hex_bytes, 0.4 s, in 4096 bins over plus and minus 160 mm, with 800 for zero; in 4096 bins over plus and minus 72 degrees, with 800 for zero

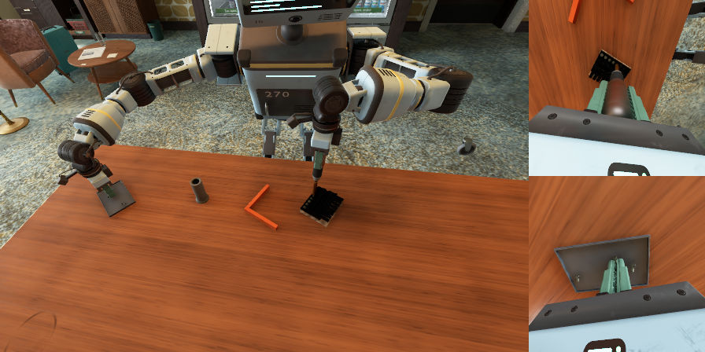R -612 702 569, 0 100 0, -73 0 69, 3. L 135 518 521, -1 100 0, 33 0 94, 34. Base. Camera 717, -4 74 67, 100 5 0

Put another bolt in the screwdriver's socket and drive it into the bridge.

7F57FB7A6800800800FFF804800817800800800FFF800800800
